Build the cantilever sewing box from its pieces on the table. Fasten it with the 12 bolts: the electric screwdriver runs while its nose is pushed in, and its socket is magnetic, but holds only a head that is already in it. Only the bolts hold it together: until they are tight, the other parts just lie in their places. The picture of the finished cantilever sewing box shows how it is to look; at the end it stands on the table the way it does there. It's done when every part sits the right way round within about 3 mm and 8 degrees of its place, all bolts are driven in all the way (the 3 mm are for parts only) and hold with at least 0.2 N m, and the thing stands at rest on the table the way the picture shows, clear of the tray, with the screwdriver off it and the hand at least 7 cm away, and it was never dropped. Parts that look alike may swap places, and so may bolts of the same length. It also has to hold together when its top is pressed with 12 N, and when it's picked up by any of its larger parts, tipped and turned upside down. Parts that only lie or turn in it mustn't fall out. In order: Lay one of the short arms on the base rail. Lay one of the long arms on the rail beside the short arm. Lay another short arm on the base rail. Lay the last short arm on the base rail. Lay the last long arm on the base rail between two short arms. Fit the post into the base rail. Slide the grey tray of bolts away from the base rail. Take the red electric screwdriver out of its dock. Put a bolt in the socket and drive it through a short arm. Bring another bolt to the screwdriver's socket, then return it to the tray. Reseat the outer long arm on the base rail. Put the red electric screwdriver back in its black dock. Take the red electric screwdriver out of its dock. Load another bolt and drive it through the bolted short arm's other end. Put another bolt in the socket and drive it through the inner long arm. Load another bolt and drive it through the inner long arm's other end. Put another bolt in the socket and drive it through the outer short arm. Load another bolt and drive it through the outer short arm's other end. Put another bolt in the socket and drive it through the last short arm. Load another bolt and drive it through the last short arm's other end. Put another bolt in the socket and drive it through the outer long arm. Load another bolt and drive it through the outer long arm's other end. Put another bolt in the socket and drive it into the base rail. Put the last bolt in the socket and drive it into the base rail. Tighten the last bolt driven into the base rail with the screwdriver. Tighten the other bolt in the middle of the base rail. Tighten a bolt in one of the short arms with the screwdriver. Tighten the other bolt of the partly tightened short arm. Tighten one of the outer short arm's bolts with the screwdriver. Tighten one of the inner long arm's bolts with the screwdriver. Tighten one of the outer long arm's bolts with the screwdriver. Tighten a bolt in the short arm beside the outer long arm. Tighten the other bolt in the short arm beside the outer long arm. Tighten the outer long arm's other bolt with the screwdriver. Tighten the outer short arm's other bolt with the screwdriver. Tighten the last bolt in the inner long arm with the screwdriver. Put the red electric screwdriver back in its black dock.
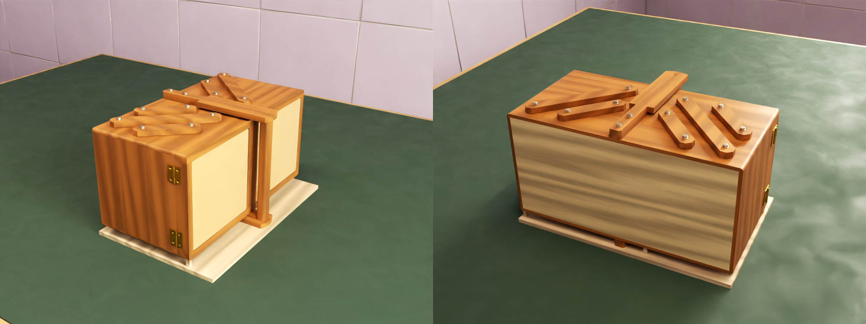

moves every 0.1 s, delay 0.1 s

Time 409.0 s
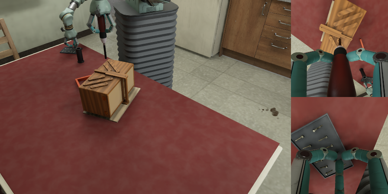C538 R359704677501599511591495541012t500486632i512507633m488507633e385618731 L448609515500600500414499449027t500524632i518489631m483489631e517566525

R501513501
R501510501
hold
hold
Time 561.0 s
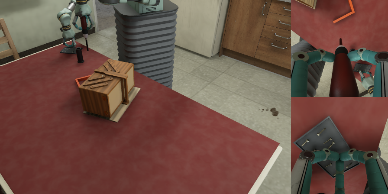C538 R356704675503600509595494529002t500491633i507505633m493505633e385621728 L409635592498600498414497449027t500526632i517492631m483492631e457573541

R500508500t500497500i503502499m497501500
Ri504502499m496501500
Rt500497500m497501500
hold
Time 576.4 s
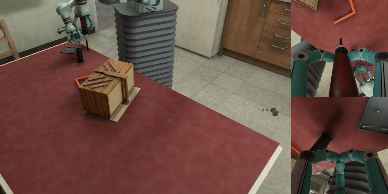C538 R378683642532589469553511584000t500491632i507503631m494505631e385621726 L409636591500600498414499449027t500526632i517492631m483492631e457573541

R534477449477496488500
R534478449477497489500
R534480450476499489500
R533484449476500490500
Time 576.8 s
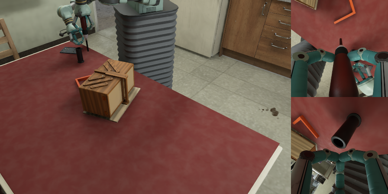C538 R387677628542578453551523583000t500491632i507503631m494505631e386626723 L409636591500600498414499449027t500526632i517492631m483492631e457573541

R533489448476502490500
R533496446476504490500
R532506446477506490500
R532514445477508490500
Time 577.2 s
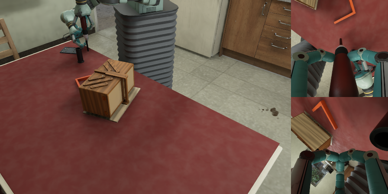C538 R396674612548559436555537575000t500491632i507503631m494505631e390636717 L409636591500600498414499449027t500526632i517492631m483492631e457573541

R531519445478511490500
R527520450481512491500
R523518457484511493500
R516513470489508495500
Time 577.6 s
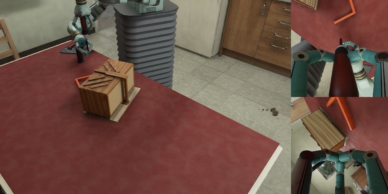C538 R405679595546539420566546560000t500492632i507503631m494505631e400651709 L409636591500600498414499449027t500526632i517492631m483492631e457573541

R509507482
R504502492497503499500
hold
hold
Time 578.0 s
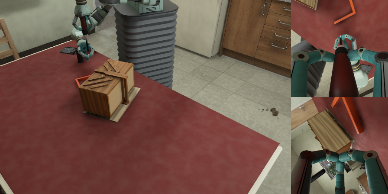C538 R407681588542531415570548553000t500492632i507503631m494505631e407658704 L409636591500600498414499449027t500526632i517492631m483492631e457573541

Lt500484490
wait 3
Li481512484
hold
hold
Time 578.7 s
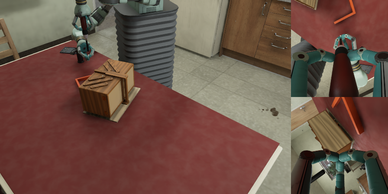C538 R407681588542531415570548553000t500492632i507503631m494505631e407658704 L409636591500600498414499449027t500526632i517492631m483492631e457573541

hold
hold
hold
hold
hold
hold
hold
hold
hold
hold
hold
hold
hold
hold
Lm514508489
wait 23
Lm515508489
hold
hold
hold
hold
hold
Li481512483
hold
hold
hold
hold
hold
hold
hold
hold
hold
hold
hold
hold
hold
hold
hold
hold
hold
hold
hold
hold
hold
hold
L501499500500506500500
L501502498500519500500
L502505495500533500500
L502508493500542500500
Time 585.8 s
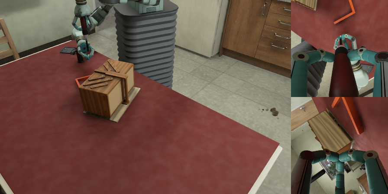C538 R407681588542531415570548553000t500492632i507503631m494505631e407658705 L409636590500600498410499457027t500526632i517492631m483492631e458573540

L503508493500540500500
L502508495500529501500
L502506498
L501504500
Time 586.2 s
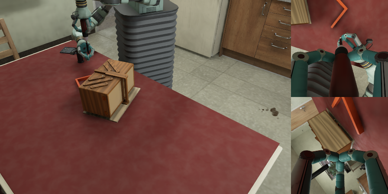C538 R407681588542532415570548553000t500492632i507503631m494505631e407658705 L409639588499600499400499493027t500526632i517492631m483492631e460573539

L501502501
hold
L501500502500490500500
L501499503500470500500
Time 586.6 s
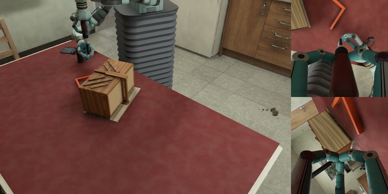C538 R407681588542532415570548553000t500492632i507503631m494505631e407658705 L409641588498600499400498497027t500526632i517492631m483492631e460574539

L501499504500449500500
L500499505500435500500
L500499504500448500500
L500498503499486500500
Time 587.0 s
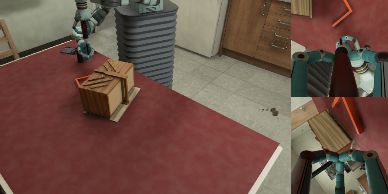C538 R407681588542532415570548553000t500492632i507503631m494505631e407658704 L409641588499600498409499459027t500526632i517492631m483492631e459576539

L501498500499526500500
L502498499500555500500
Rm505495496 L502498498500568500500
L501498497500573500500
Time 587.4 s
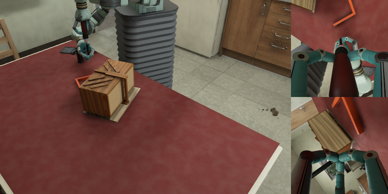C538 R407682588542532415570548553000t500492632i507503631m494505631e407658705 L409641589499600498409499460027t500526632i517491631m483492631e458576539

L500498498500574500500
L499498498500575500500
Rt500505497m505496497 L499498499500555500500
L500498501500515501500e500496501
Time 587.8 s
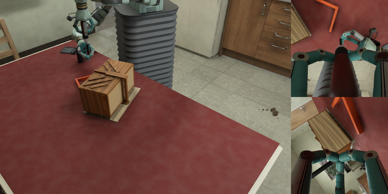C538 R407682588542532415570548553000t500491632i507503631m494505631e407658705 L409641588499600499406499533027t500526632i517491631m483492631e460573539

Rm505495496 L502498502500474501500
Rt500505496i494497496 L502498504500445501500
L502498504500432500500
Rt500506496 L501498505500428500500
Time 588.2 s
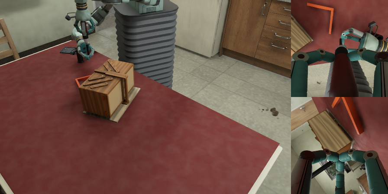C538 R407681588542531415570548553000t500492632i507503631m495505631e407658705 L409641588498600499406498533027t500526632i517491631m483492631e460572539

Rm505495497 L500498505500426500500
Rm505495496 L499498506500426500500m515508488
Rt500504497i496499498m503496498 L499498505500444500500
Ri497499498m502497499 L500498503500485500500
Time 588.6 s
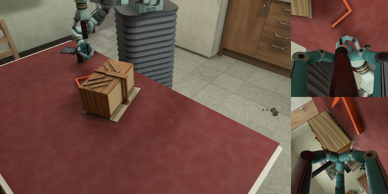C538 R407682588542532415570548553000t500492632i507503631m495505631e407658704 L409641588499600498408499460027t500526632i517491631m483492631e458576539

L501498501500525500500
L502498499500555500500
L502497499500558501500
Ri496498497m504496497 L502496499500543501500
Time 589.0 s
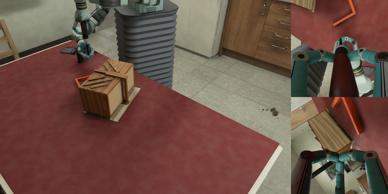C538 R407682588542532415570548553000t500492632i507503632m494505632e407658704 L409642589500600498409499460027t500526632i517491631m483492631e458576540

Rt500505496i495498497 L501495500
Rt500506496i494497496m505495496 L501494501
Rt500506495 L501492501
Ri494497495 L501490501500501500500
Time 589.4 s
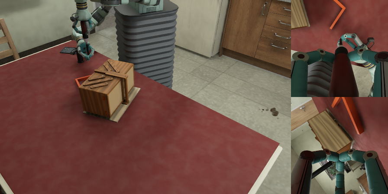C538 R407681588542531415570548553000t500492632i507503632m494505632e407658705 L409641588499600499400498495027t500526632i517491631m483492631e459574539

Rt500507495 L501488502500494500500
L501487504500481500500
L501487506500467500500
L501487508500458500500
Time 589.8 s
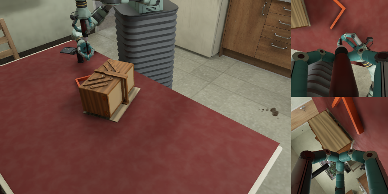C538 R407681588542532415570548553000t500492632i506503632m494505632e407658704 L409639588499600499400498491027t500526632i517491631m483492631e459573539

L501489508500460500500
L501492506500472500500
L501495504
hold
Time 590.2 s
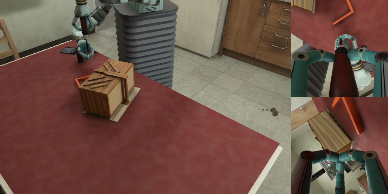C538 R407681588542532415570548553000t500492632i506503632m494505632e407658704 L409636590499600498411499454027t500526632i517491631m483492631e458573540

Rm505495497
hold
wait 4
Rt500507494
hold
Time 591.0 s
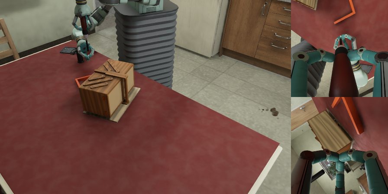C538 R407681588542532415570548553000t500492632i506503632m494505632e407658704 L409636590499600498414499449027t500526632i517491631m483492631e458573540

hold
Lt500484491
hold
hold
hold
Lm516508488
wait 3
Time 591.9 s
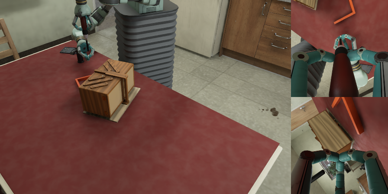C538 R407681588542532415570548553000t500492632i506503632m494505632e407658704 L409636590499600498414499449027t500526632i517491631m483491631e458573540

hold
hold
hold
Rm504496498
hold
hold
Rt500506495m506495495
hold
Rt500507495m505495497
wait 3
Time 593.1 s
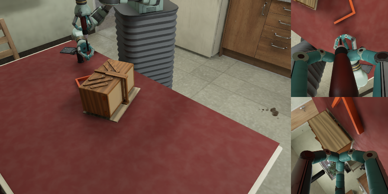C538 R407681588542532415570548553000t500492632i506503632m494505632e407658704 L409636590499600498414499449027t500526632i517491631m483491631e458573540

hold
hold
hold
hold
hold
hold
Rt500507494
hold
hold
Li481512484
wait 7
R500498503 Li481511483
R496495512
R490490523502500500500
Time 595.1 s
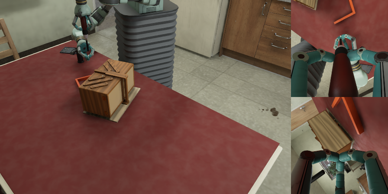C538 R407681588542532415570548553000t500492632i506503632m494505632e407658705 L409636590499600498414499449027t500526632i517491631m483491631e458573540

R483484535507498501500
R478480543514497501500
R476478547520496501500e466460526 L501498502499499500500
R477480549524496501500
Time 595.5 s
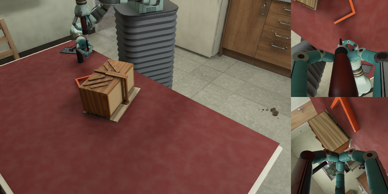C538 R403678596543536417570545556000t500492632i507503632m494505632e403654711 L409636590499600498414499449027t500526632i517491631m483491631e458573540

R476486549526497502500m504495497 L501498501
R475493549527499503500 L501497501500500500500
R474500548528501503500
R473504548528502503500
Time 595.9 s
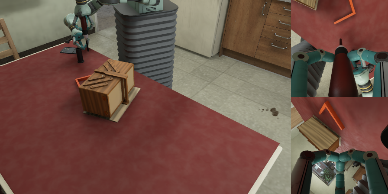C538 R395675613544558432567528568000t500492632i506503632m494505632e392638720 L409636591500600498414499449027t500526632i517491631m483491631e457573541

R472508547527504504500
R471510547527505505500
R471511547526507506500m504496498
R470512547526508506500
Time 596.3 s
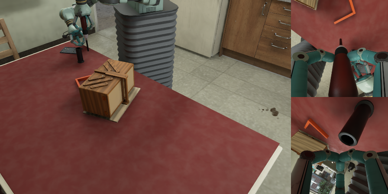C538 R387678627540576449570511571000t500492632i506503632m494505632e387628724 L409635591500600498414499449027t500526632i517491631m483491631e458573541

R470514546525510507500
R469517546524511507500t500506495m506495495
R470519545524512508500
R470520545523513509500t500507495m505495497
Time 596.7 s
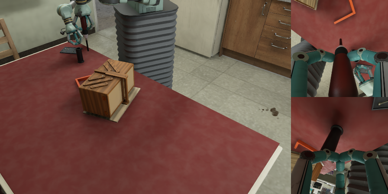C538 R379682640532588465575499566000t500492632i506503632m494505632e385622726 L409635591500600498414499449027t500526632i517491631m483491631e458573541

R470520545523514510500
R471519545522514510500
R471518545521515510500
R472517544520516511500
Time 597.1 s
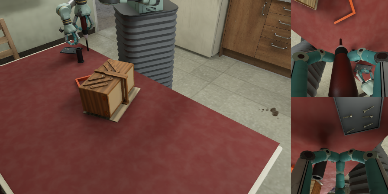C538 R369689654520597483584492554000t500492632i506503632m494505632e384618728 L409635591500600498414499449027t500526632i517491631m483491631e458573541

R472518544519516512500
R474519543518516512500t500506495m506495495
R479523536515513510500
R484527526511510508500m505495496
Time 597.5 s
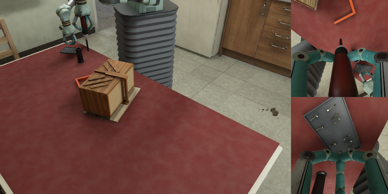C538 R360695668508600501592492538000t500492632i507503632m494505632e384616729 L409635591500600498414499449027t500526632i517491631m483491631e458573541

R491531515t500507495
R497531507t500505496i495498496m504496497
R500524503t500502499i498499499m501499499
R501516501t500499500i501500500m499500500
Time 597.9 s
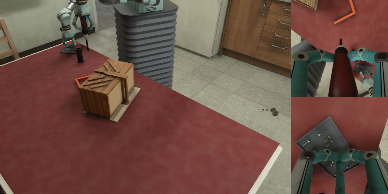C538 R356704674502599510596495529000t500492632i507503632m494505632e384619728 L409635591500600498414499449027t500526632i517491631m483491631e458573541

Rt500498500i502501500m498501500
R501503500t500497500i503502500m497502500
R501500500t500497500i503502500m497501500
hold
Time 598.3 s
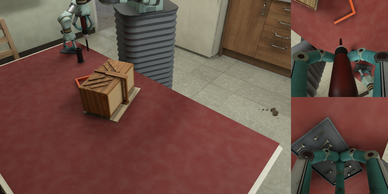C538 R356708675502599510596495529005t500490632i509505632m492506632e385622727 L409635591500600498414499449027t500526632i517491631m483491631e458573541

Rm498500501
Rt500498501i502502501m497500501
R501497500t500498500
R502495500
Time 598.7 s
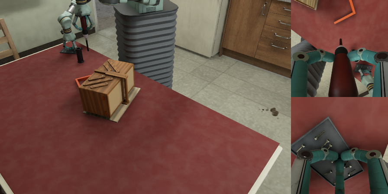C538 R356708675502599510596495529009t500488632i511506632m490506632e385622727 L409635591500600498414499449027t500526632i517491631m483491631e458573541

R501487500t500499500
R502479500 Lm516509488
R503468495
R505461489
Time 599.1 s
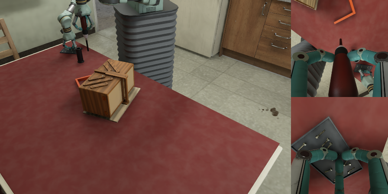C538 R356706674502599510596495529012t500486633i512507633m488507633e385621727 L409635591500600498414499449027t500526632i517491631m483491631e458573541

R505459483
R505463482
R503473486
hold
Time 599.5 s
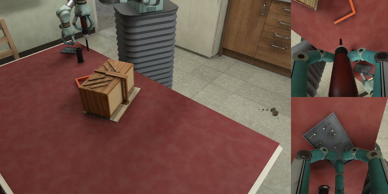C538 R357695671502599510596495529012t500486633i512507633m488507633e383614726 L409635591500600498414499449027t500526632i517491631m483491631e458573541

hold
hold
R501498500
hold
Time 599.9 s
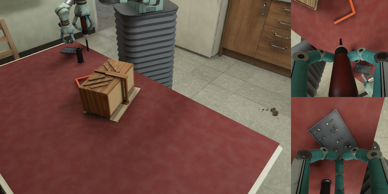C538 R357691668502599510596495529012t500486633i512507633m488507633e382612725 L409635591500600498414499449027t500526632i517491631m483491631e458573541

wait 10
Li480511483
hold
hold
hold
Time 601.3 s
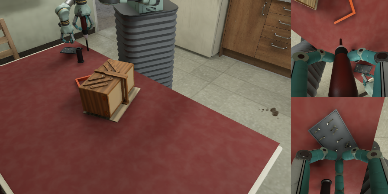C538 R357691668502599510596495529012t500486633i512507633m488507633e382612725 L409635591500600498414499449027t500526632i517491631m483491631e458573541

Lt500485491
hold
hold
hold
hold
hold
hold
hold
hold
Li481511483
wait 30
Lm517508488
hold
hold
hold
R501501502
R501508506500498500500
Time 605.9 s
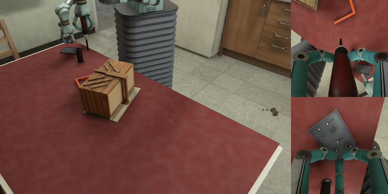C538 R357691668502599510596495529012t500486633i512507633m488507633e382612725 L409635591500600498414499449027t500526632i517491631m483491631e458573541

R500518512500495500500
R499530518500493500500
R498536522501492500500
R498536518500493500500
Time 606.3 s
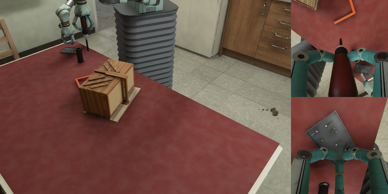C538 R357695671502599510595495532012t500486633i512507633m488507633e383614726 L409635591500600498414499449027t500526632i517491631m483491631e458573541

R499530512
R500523505
R500517502
R500512500
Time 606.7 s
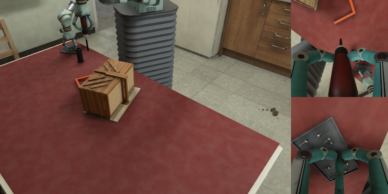C538 R356706675502599510592495538012t500486633i512507633m488507633e385620728 L409635591500600498414499449027t500526632i517491631m483491631e458573541

R500510500t500501500i499499500m501500500
Rt500503499i496498498m504498498
R501505501t500504498i494496496m506497497
Rt500504498i493496495m506496496
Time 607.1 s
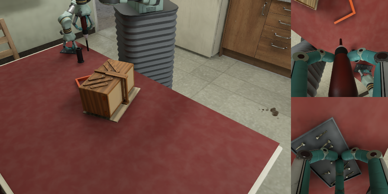C538 R356709675501599510592495538009t500488632i511507633m490506632e385622727 L409635591500600498414499449027t500526632i517491631m483491631e458573541

Rt500503499m505497497
R502502502501500500500i497498498m502498499
R502502502t500500501i499499500m501499500
hold
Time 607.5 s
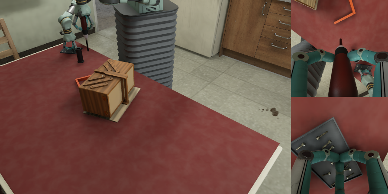C538 R356709675501600510592496538000t500491629i507504630m493504629e385622726 L409635591500600498414499449027t500526632i517491631m483491631e458573541

R502503502
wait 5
R502502502
R502499503
R503494503
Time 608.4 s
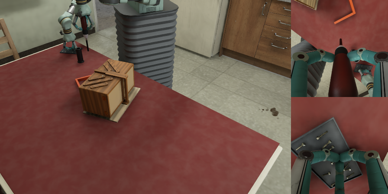C538 R356709675500599510592496538001t500491630i507504630m493504629e385622726 L409635591500600498414499449027t500526632i517491631m483491631e457573541

R503489503
R503483502i498499499m502499499
R502479501t500501500m502499499
R502478500
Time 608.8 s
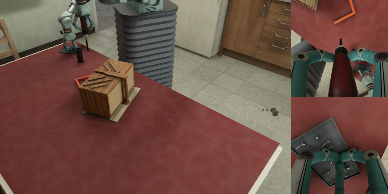C538 R356708675501599511592495538001t500491630i507504631m493504630e385621727 L409636591500600498414499449027t500526632i517491631m483491631e457573541

R501482500 L502498500
hold
Rt500501500
hold
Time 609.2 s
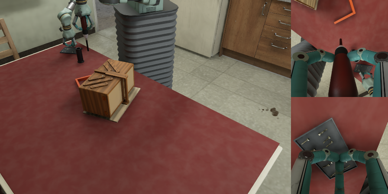C538 R356702675501599511592495538001t500491630i507504631m493504630e384617729 L409635591500600498414499449027t500526632i517491631m483491631e458573541

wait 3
R501498500
hold
Rt500502500
hold
